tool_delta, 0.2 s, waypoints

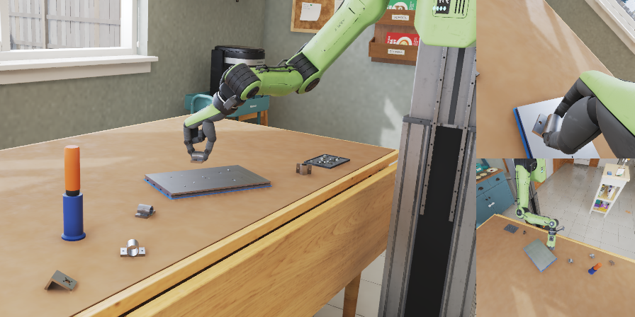R -81 354 1387, 1 100 8, -95 -1 32, 6, tips 15 30 124, 16 58 125, 6 45 62, -10 43 56. Base. Camera 466, 1 25 97, 100 -5 0

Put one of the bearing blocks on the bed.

R493514510500501509494t501513497i502487495m500500500r500499501 B500500500
